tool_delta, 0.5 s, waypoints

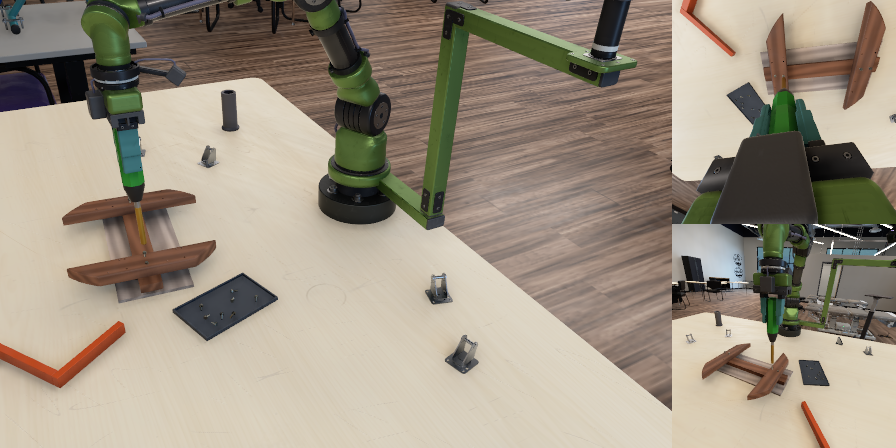R -317 445 877, 0 100 -4, -47 4 88, 33. Camera 674, 2 54 84, 100 -3 0

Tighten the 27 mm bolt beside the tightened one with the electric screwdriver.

R501495508497500500468
